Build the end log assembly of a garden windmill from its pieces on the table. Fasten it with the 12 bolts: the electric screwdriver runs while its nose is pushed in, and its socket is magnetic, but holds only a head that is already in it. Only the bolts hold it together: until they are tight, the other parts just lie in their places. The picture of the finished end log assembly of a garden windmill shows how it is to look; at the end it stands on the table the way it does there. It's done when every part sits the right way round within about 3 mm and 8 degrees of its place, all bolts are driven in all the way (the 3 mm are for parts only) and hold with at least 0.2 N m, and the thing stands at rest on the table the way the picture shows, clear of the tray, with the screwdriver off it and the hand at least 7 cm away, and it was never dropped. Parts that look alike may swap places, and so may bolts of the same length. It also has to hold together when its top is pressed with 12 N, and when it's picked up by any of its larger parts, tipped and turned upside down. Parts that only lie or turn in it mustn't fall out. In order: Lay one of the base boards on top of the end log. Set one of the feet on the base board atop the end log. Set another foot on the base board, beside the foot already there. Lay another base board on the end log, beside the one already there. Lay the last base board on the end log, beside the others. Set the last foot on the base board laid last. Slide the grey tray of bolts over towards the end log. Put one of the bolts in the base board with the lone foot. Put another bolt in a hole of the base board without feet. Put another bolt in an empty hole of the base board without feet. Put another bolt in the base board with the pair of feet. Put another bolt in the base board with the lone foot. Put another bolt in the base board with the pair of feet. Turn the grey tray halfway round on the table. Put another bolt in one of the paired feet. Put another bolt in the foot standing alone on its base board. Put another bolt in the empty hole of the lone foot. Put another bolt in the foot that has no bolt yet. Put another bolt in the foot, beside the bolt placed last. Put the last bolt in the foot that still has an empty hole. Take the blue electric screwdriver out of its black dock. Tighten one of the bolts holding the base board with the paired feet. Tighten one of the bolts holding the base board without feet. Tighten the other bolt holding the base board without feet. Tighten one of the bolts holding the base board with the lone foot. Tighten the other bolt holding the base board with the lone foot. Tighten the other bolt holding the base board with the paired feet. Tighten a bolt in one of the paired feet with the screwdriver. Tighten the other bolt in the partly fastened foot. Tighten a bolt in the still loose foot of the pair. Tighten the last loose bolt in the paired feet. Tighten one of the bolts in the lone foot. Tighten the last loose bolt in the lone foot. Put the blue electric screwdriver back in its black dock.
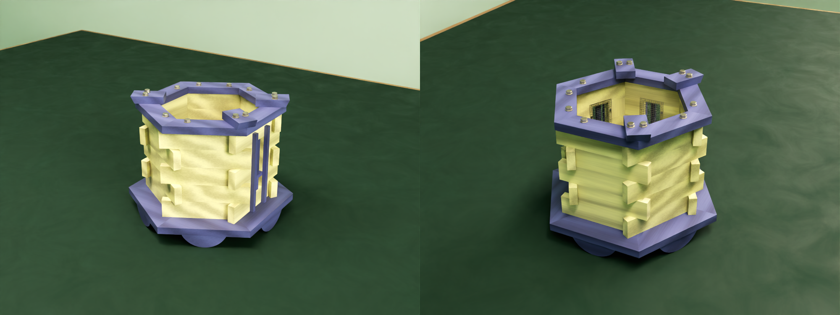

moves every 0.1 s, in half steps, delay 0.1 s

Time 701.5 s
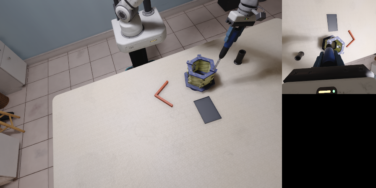C558 R582660406472593478408467479034e517586461

R512504506495498509500
R511504505496500507500
R506498505495500504500
R503492504
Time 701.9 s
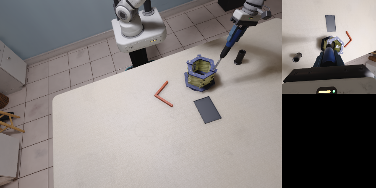C558 R585661407466591475410461480034e521590461

R496480498501500498500
R489470495503502495500
R480450490505502489500
R472434488507500486500
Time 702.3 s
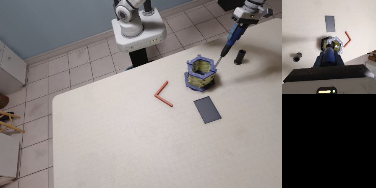C558 R584657407468592476409463480034e517586461

R467448485509500482500
R464474482513500480500
R464488479514500478500
R462490478515502476500
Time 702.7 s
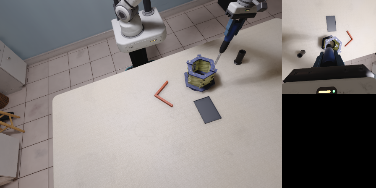C558 R577648403482597484405479477034e506577460

R464492482512502477500
R472496485511500479500
R482496491508498484500
R489494495505498491500
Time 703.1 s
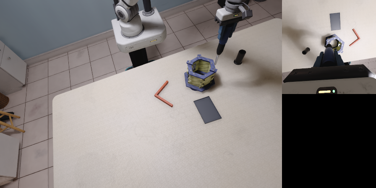C558 R570647399499600493403497477034e496572459

R496496498502500496500
hold
hold
hold
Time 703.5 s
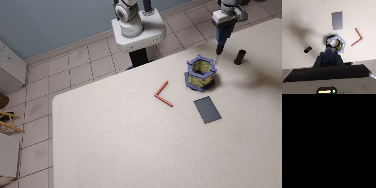C558 R569647399501600494403500476034e496571459

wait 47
R506498505
R516502513
R531508523
R546512533
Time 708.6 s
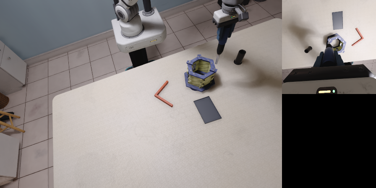C558 R572647401501600494403500476034e498572460

R563516544
R574518554
R580520559
R582522560501500498500
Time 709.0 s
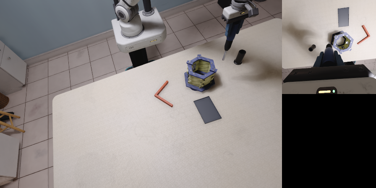C558 R586651410501600494403500476034e507577462

R583524561
R583526561
R580524559
R574522556
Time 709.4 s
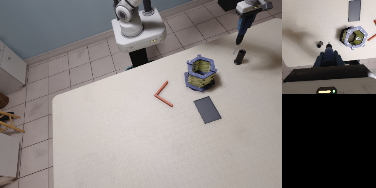C558 R604657423501600495403500477034e519586465

R566516547
R552512538
R536508525
R521504515
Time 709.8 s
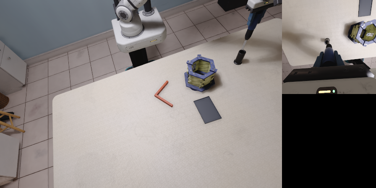C558 R617661433502600495403500477034e528595467

R510500507
hold
hold
hold
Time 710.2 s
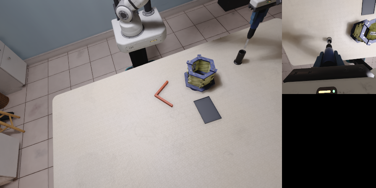C558 R619661434502600495403501476034e529596468

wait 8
R500500500
R500504500
R497514501
R497522501
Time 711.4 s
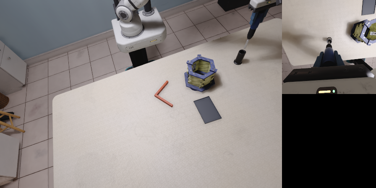C558 R619663434502600495403501476034e529596468

R497534501
R499544502
R499552502
R499554502
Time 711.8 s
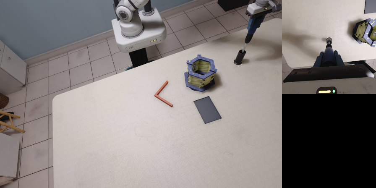C558 R619673434502600495403501476034e530597467

R499556502
R499552502
R500542500
R500532500
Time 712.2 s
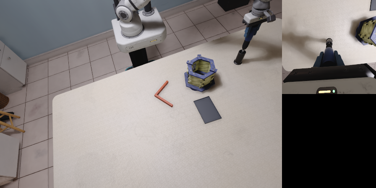C558 R619684434502600495403501476034e532600467

R498520499
R497512501
hold
hold
